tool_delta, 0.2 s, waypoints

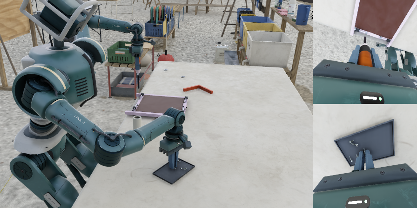R 71 719 1028, 1 100 0, -72 1 -70, 7. L -98 521 1673, 0 100 0, -9 0 -100, 30. Base. Camera 738, 0 41 91, 100 -1 0

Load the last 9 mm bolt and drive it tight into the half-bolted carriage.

R499501500500499499506 L500500499500500500470 B500500500
